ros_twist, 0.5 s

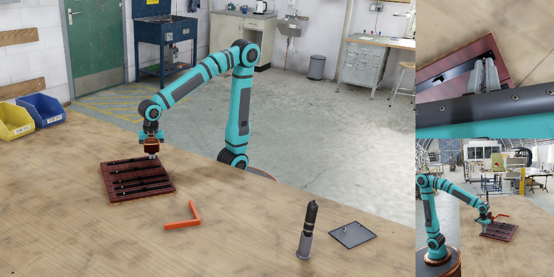R 511 -195 41, -1 3 -100, -66 75 3, 6. Base. Camera 1671 808 858, -77 -47 -43, -54 84 5

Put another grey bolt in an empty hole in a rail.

twist: {linear: {x: -0.002, y: 0.001, z: -0.006}, angular: {x: 0.00, y: 0.00, z: 0.25}}
gripper: {position: 0.006}
cmd_vel: {linear: {x: 0.000, y: 0.000}, angular: {z: 0.000}}
